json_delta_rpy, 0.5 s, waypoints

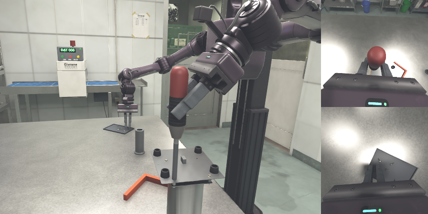R 542 -174 30, 4 22 -97, 98 -20 0, 9. L 550 621 342, 68 -7 -73, -10 -99 0, 33. Base. Camera 687 989 447, -27 -93 -25, -96 27 3

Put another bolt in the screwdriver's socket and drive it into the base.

{"right": {"position": {"x": 0.3, "y": 0.3, "z": -0.1}}, "left": {"position": {"x": -0.2, "y": -0.2, "z": -3.9}, "rotation": {"roll": -0.1, "pitch": 0.1, "yaw": -0.4}, "grip": 0.00}, "base": {"forward": -0.1, "left": -0.1, "turn_left": 0.0}}
